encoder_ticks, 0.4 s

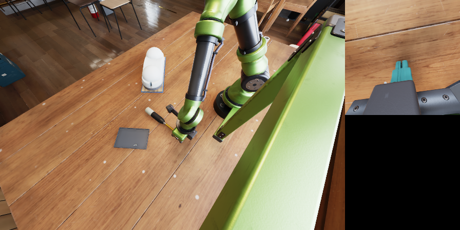R joints -23 34 59 130 -65 50 -74, 95 299 23, 6 0 -100, -1 100 0, 2. Camera 21 451 527, 30 -36 -88, -77 -64 0
1783,2439,2718,3531,1307,2612,1210,2

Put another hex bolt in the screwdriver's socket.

1847,2472,2744,3512,1349,2617,1123,0
